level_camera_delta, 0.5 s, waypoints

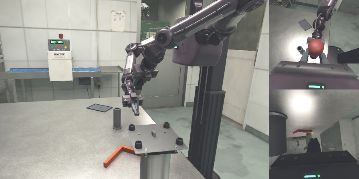R 21 360 889, 25 42 -87, 96 0 28, 2. L 24 199 880, -27 73 62, 92 1 39, 33. Base. Camera 447, 1 25 97, 100 -3 0

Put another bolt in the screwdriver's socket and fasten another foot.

R502500502500518500498 L500499500501500500467 B500500500
